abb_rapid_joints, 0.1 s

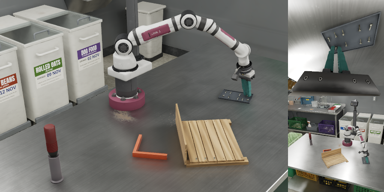R joints -40 63 64 3 49 -67, 405 403 21, 3 27 -96, -99 11 0, 10. Camera 1293 -1259 952, -61 65 -45, 74 67 -3
MoveAbsJ [-40.4,63.0,64.0,2.9,49.3,-67.5], vmax, fine, tool0;
g_MoveTo 10.1;

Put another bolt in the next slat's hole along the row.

MoveAbsJ [-40.4,63.3,64.0,2.9,48.6,-66.3], vmax, fine, tool0;
g_MoveTo 0.1;
